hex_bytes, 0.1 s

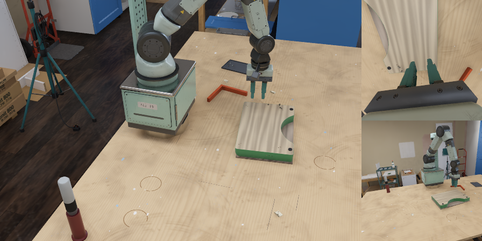R 261 864 1353, 0 100 0, -99 0 16, 30. Camera 1749, -3 58 81, 100 5 0

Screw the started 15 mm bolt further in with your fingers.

76D7568307FB7F66DCAF8
